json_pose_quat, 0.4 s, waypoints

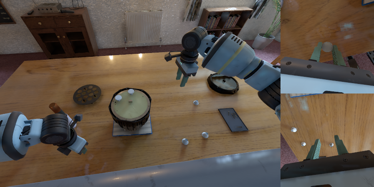R 557 -262 222, 0 -1 -100, 100 7 0, 42. L 340 233 69, 1 0 -100, -51 -86 0, 31. Base. Camera 146 -9 629, 65 -8 -75, -12 -99 0
{"right": {"position": [0.557, -0.262, 0.222], "rotation": [0.003, 0.683, 0.730, -0.004], "gripper": 0.042}, "left": {"position": [0.340, 0.233, 0.069], "rotation": [0.001, -0.965, 0.263, -0.003], "gripper": 0.031}, "base": [0.000, 0.000, 0.000]}

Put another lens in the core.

{"right": {"position": [0.557, -0.262, 0.221]}, "left": {"position": [0.410, 0.161, 0.191], "rotation": [-0.001, -0.958, 0.286, -0.001], "gripper": 0.000}}
